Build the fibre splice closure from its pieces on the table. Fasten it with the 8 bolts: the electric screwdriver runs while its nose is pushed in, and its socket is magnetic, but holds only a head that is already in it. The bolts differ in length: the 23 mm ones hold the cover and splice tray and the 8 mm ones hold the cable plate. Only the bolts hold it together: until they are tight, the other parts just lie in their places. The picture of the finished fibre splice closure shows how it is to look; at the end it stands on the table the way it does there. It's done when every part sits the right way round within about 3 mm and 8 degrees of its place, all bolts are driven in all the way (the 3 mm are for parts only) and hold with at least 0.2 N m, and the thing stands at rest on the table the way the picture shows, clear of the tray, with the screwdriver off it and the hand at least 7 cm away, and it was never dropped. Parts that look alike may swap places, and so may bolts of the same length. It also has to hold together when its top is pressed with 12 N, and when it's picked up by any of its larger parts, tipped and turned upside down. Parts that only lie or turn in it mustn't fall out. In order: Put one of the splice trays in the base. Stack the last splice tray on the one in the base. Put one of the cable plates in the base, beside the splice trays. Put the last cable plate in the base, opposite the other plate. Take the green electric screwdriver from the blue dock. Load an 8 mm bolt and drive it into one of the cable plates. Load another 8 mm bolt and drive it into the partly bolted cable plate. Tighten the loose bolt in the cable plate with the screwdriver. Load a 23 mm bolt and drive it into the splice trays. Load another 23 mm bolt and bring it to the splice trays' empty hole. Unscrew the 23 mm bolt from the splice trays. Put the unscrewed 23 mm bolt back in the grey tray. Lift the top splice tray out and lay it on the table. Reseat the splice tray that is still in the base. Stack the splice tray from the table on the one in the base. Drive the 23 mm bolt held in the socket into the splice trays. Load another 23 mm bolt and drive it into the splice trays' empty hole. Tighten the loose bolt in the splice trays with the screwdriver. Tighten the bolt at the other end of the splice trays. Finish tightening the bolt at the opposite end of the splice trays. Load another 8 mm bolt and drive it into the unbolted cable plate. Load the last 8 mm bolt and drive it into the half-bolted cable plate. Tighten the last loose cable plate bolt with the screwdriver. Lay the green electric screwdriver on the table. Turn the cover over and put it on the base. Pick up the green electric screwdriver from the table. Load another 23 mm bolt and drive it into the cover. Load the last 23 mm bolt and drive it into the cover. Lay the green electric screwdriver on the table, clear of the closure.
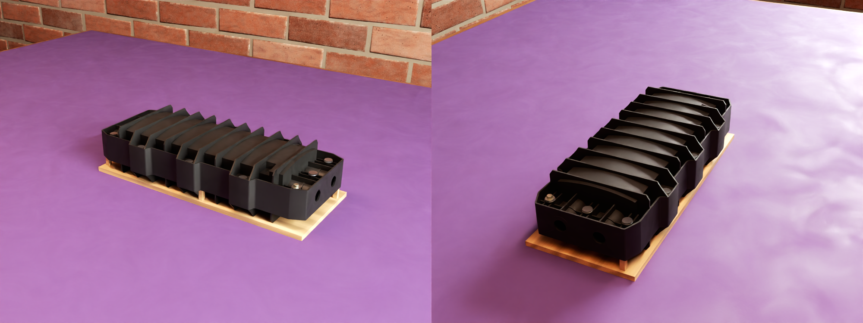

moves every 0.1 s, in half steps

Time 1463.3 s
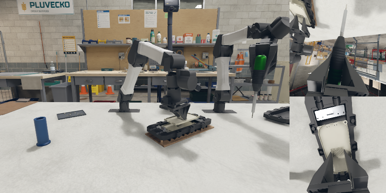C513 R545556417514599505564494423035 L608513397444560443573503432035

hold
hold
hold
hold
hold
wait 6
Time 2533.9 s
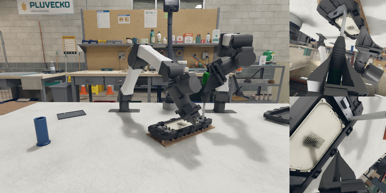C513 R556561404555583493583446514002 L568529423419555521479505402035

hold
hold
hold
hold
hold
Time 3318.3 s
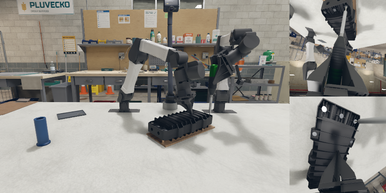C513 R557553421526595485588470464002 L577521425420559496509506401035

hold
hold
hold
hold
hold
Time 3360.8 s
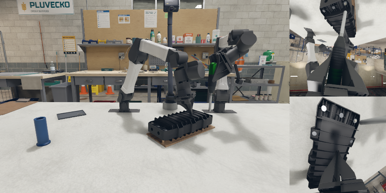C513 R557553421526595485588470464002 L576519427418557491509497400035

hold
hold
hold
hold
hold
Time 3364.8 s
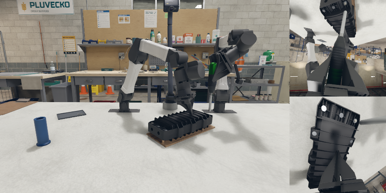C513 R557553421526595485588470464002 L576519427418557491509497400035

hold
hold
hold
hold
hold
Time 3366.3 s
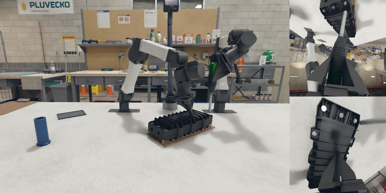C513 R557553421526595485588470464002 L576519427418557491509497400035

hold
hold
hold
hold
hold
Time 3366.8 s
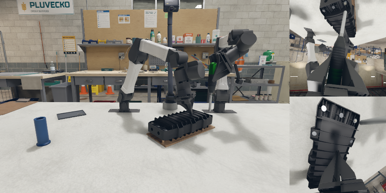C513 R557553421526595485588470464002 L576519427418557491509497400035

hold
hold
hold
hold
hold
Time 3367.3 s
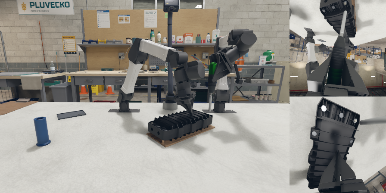C513 R557553421526595485588470464002 L576519427418557491509497400035

hold
hold
hold
hold
hold
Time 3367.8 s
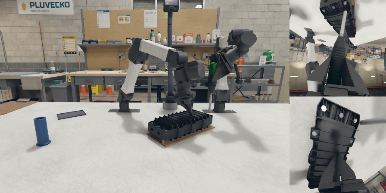C513 R557553421526595485588470464002 L576519427418557491509497400035

hold
hold
hold
hold
hold
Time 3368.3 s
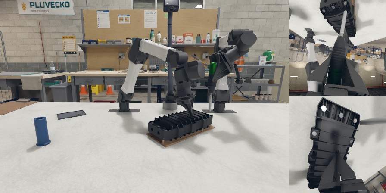C513 R557553421526595485588470464002 L576519427418557491509497400035

hold
hold
hold
hold
R480538510508502514500 L488462498488504510500
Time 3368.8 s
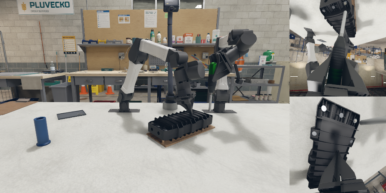C513 R557553421526595485588470464002 L576519427418557491509497400035

R482500512506500508500 L484462500494504512500
R484470512504500502500 L482460500498506514500
R484448512504498500500 L482454498
R476434510502496500505 L478448490496504516500
R462424499 L472442475490504520500
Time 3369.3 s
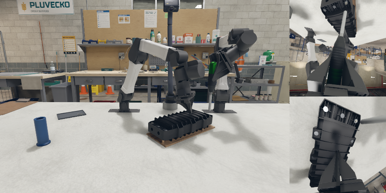C513 R555551421525596486588471463005 L576518427418557492509499400035

R440430483498498502504 L459438465488502524500
R407450468498504508500 L439432451489502530500
R381468460500508512500 L413424438489502536500
R365480458502510514500 L385416428493506544500
R355488463502510516500 L365410428495510548500
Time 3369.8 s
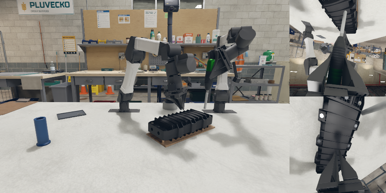C513 R542546414521597485587474459008 L569515422415552492510502401035

R348494475506510516500 L351404433499516552500
R344498491508508516500 L345402445503520552500
R344500501508508516500 L341402461505524552500
R346498509510508514500 L340404481507528550500
R346498517510510514500 L340408497509532548500
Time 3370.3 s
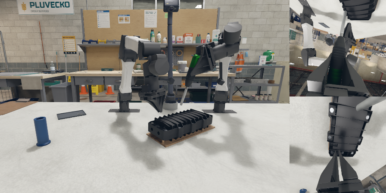C513 R516547408513598487584482449008 L546509414406535503502513401035

R350498525510510512500 L344412513511534546500
R349500535512510512500 L354414525511536542500
R351500545514510512500 L369422534509534536500
R353500553514510510500 L391428534505532532500
R357502563516510508500 L417436529500528526500
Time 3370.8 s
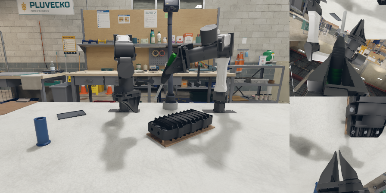C513 R489548410507599492578489438008 L521507418404521521485527405035

R363500574516510506500 L444444519
R370498584518508506500 L464448509
R378496594518508504500
R386494602518510502500 L484450502488510516500
R394496612518510500500
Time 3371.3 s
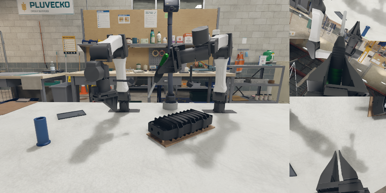C513 R465550421505600500570496428008 L516506420405517526480530407035

R400498616518510498500 L488450502488510516500
R404500616514508498500
R400506604508506500500
R390514584498504504500
R381526568492500508500
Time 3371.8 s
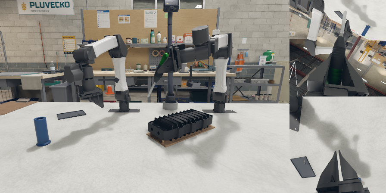C513 R446551438507600505560500420008 L515506420405517526480530407035

R371540560492498510500
R365550558490496512500
R363550564492496514500
R367552576494496514500
R374550590496496514500
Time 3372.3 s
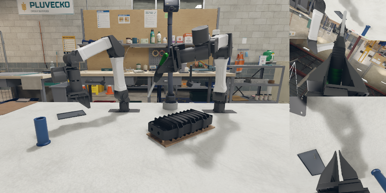C513 R423556450503600500553498416008 L515506420405517526480530407035

R384546600498498516500
R396542602500500516500
R414542596502502512500
R434544583504502508500
R457544565504502504500
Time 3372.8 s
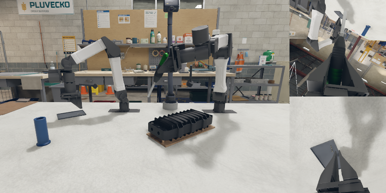C513 R406561467496600497547500412008 L515506420405517526480530407035

R479540544504502500500
R494534526504500498500
hold
R500522510
hold
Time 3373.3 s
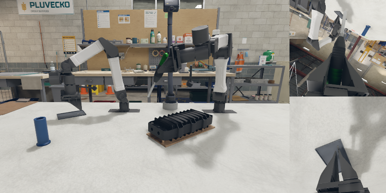C513 R404565472496600498545500411008 L515506420405517526480530407035

hold
hold
hold
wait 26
R492514504502500500503
R468506491496506508500
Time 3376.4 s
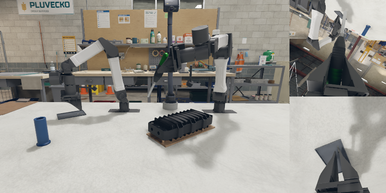C513 R404565472496600498545500411011 L515506420405517526480529407035

R436498479490512518500
R401488470483518530500
R369478466481522540500
R353470469479524546500
R358470475479522544504
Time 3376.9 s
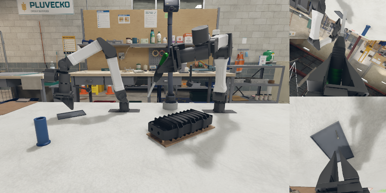C513 R390562469481598493538501408014 L515506420405517526480529407035

R386474484483518534500
R416480488488512522497
hold
hold
hold
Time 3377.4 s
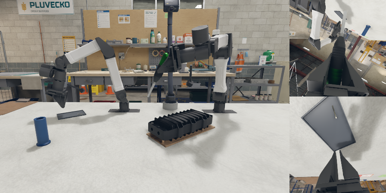C513 R380559468470595490534501406012 L515506420405517526480529407035

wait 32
R482502494
R490506502500504500500
R498512508504502496500
R500514510
R500514510
hold
hold
hold
hold
hold
hold
hold
hold
hold
hold
hold
hold
hold
hold
hold
hold
hold
hold
hold
hold
hold
hold
hold
hold
hold
hold
hold
hold
hold
hold
hold
R508518500500500494500
R514522492498498492500
R516524490
R516524490498498490500
hold
hold
hold
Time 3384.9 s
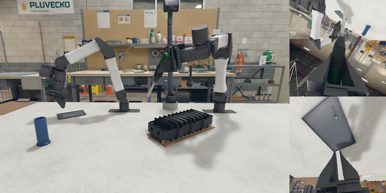C513 R380560468471595490534501406012 L515505420405517526480529407035

R514522494498498492500
hold
hold
hold
R512520494
hold
hold
hold
hold
hold
hold
hold
hold
hold
hold
hold
hold
hold
hold
hold
hold
hold
hold
hold
hold
hold
hold
hold
hold
hold
hold
hold
hold
hold
hold
hold
hold
hold
hold
hold
hold
hold
L492458506
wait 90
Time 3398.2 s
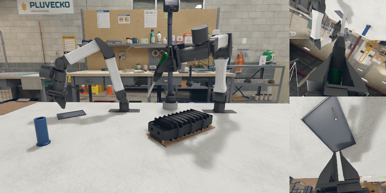C513 R381560468472595490535501406012 L515505420405517526479529407035

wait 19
R510516496
R526508502504496490500
R550498513508492486503
R578498519512488478500
R606500524517484470497
R626500526517480464500
R630500526517478464500
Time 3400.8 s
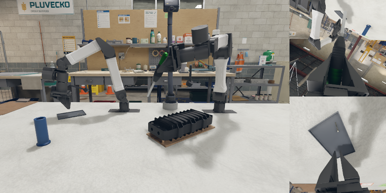C513 R389561470481598493538501408012 L515505420405517526479529407035

R616504524517480468500
R598510520512484476500
R564520515510488484500
R532528509506492490503
R510526506506494496500
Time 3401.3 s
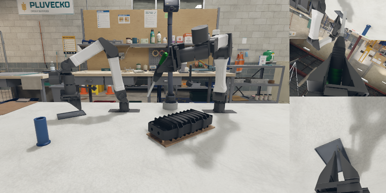C513 R404565472496600498545500411014 L515505420405517526479529407035

R502520504504494500497
R500518504
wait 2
R498514504504496500500
hold
R500512504504496500503
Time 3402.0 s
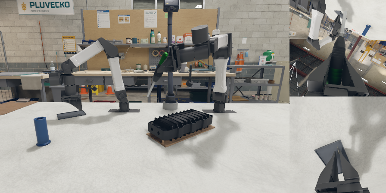C513 R404565472496600498545500411011 L515505420405517526479529407035

hold
R500512504504496500497
hold
hold
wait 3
R500512502504496500503
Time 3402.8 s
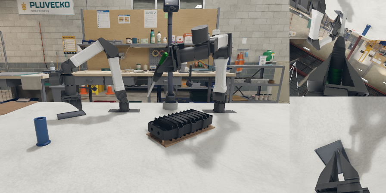C513 R404565472496600498545500411011 L515505420405517526479529407035

hold
R500512502504496500497
hold
hold
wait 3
R498512504504496500503
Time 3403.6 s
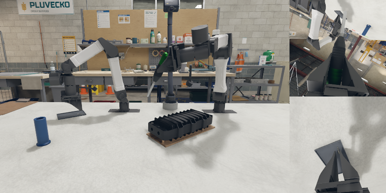C513 R404565472496600498546500411011 L515505420405517526479529407035

hold
R498512504504496500497
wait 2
R498514502502496500500
R496522494498494500500
R492532488496494502500
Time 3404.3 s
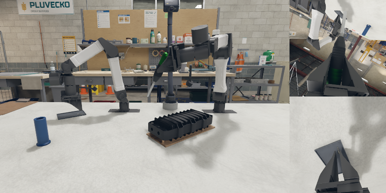C513 R404565472496600498546500411011 L515505420405517526479529407035

R492542486494494502503
R496550488
R500548492496494498497
R502542496
R504534496498496496500
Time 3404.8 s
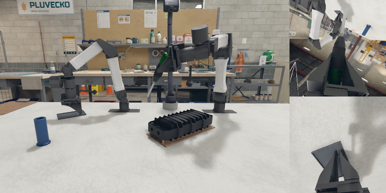C513 R404570471495600497546499411011 L515505420405517526479529407035

R504528498
hold
hold
R506518496498496496503
R506518496498496496503
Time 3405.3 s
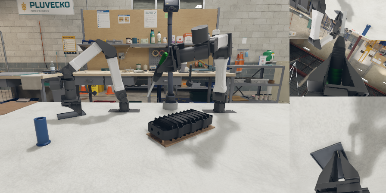C513 R404572471496600497546499411014 L515505420405517526479529407035

R506518496498496496496
hold
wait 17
R506518496498498496497
hold
hold
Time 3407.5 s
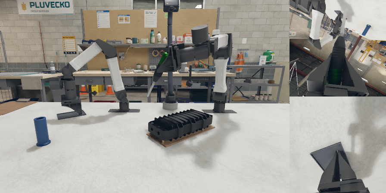C513 R404572471496600497547499412003 L515505420405517526479529407035

R506518496498498496497
hold
hold
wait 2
R506518496498498496506
hold
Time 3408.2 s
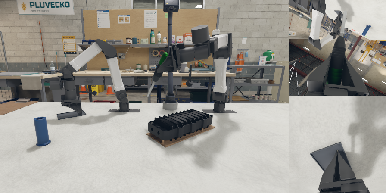C513 R404572471496600497547499412002 L515505420405517526479529407035

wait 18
R506510498
R504488500500498500500
R502470504502496502500
R500460506504486502500
R496452508504470504500
R486450510504440506500
R476456508506408510500
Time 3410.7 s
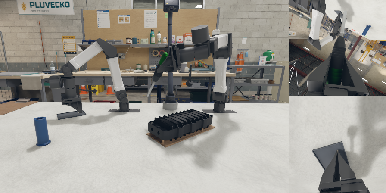C513 R404568472496600498557500418002 L515505420405517526479529407035

R472472507508376510500
R472486505510354512500
R474490504510350510500
R482492504510364510500
R494496504508400506500
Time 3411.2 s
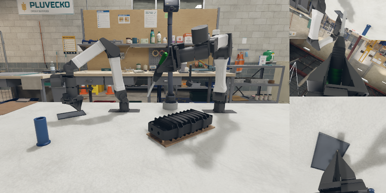C513 R401567472495600497597504476002 L515505420405517526479529407035

R498496504
hold
hold
hold
hold
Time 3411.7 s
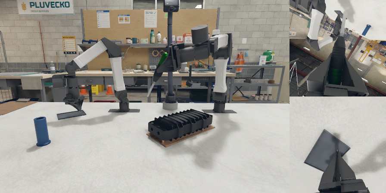C513 R401567472496600497600504495002 L515505420405517526479529407035

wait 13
R498496500
R500506502502496500500
R504520504504500492500
R508530506506500488500
R510538506506500484500
R510534504
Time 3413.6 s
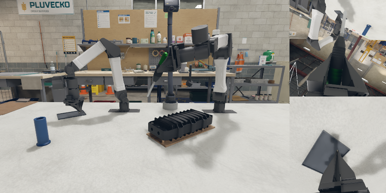C513 R402570473499600499600501495002 L515505420405517526479529407035

hold
hold
R500508500
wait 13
R500508500502498498515
R500508500502498498508
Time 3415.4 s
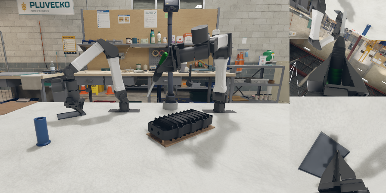C513 R403571473502600500600498495013 L515505420405517526479529407035

hold
R498508500502500498497
hold
hold
R498508500502500498497
